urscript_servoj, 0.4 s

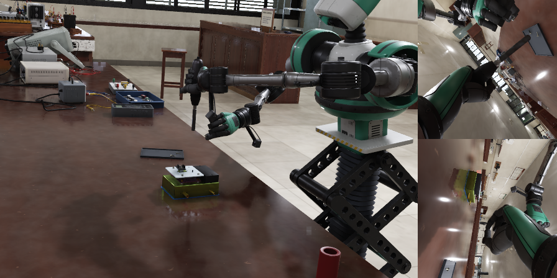R joints 13 60 -42 132 -35 -31 19, 490 -138 96, 90 -17 -41, 29 92 26, 0, tips 17 40 106, 19 53 107, 6 43 70, -10 41 62, -21 39 56. L joints 101 27 -100 81 -2 33 -4, 595 -126 275, 64 -76 -10, 76 63 14, 0, tips 35 -64 103, 20 -39 66, 6 -38 66, -9 -34 61, -22 -33 58. Torso joints 211. Base. Camera 1105 1400 540, -37 -89 -26, -93 36 8
servoj([0.2305, 1.0513, -0.7369, 2.2976, -0.6047, -0.5409, 0.3392]) # right
rq_move(255) # right
set_thumb([0.017, 0.040, 0.106]) # right
set_index([0.019, 0.053, 0.107]) # right
set_middle([0.006, 0.043, 0.070]) # right
set_ring([-0.010, 0.041, 0.062]) # right
set_little([-0.021, 0.039, 0.056]) # right
servoj([1.7689, 0.4721, -1.7370, 1.4114, -0.0313, 0.5794, -0.0635]) # left
rq_move(255) # left
set_thumb([0.035, -0.064, 0.103]) # left
set_index([0.020, -0.039, 0.066]) # left
set_middle([0.006, -0.038, 0.066]) # left
set_ring([-0.009, -0.034, 0.061]) # left
set_little([-0.022, -0.033, 0.058]) # left
set_torso([0.211])
set_base([0.000, 0.000, 0.0000])

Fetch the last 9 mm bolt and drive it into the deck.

servoj([0.3717, 1.0771, -0.8341, 2.2431, -0.5620, -0.3624, 0.1895]) # right
set_thumb([0.017, 0.042, 0.105]) # right
set_index([0.019, 0.051, 0.107]) # right
set_middle([0.006, 0.044, 0.069]) # right
set_ring([-0.010, 0.041, 0.061]) # right
set_little([-0.021, 0.039, 0.057]) # right
servoj([1.7757, 0.4715, -1.7422, 1.4119, -0.0316, 0.5801, -0.0546]) # left
set_thumb([0.034, -0.065, 0.102]) # left
set_index([0.020, -0.045, 0.059]) # left
set_middle([0.005, -0.045, 0.059]) # left
set_ring([-0.010, -0.041, 0.055]) # left
set_little([-0.023, -0.042, 0.048]) # left
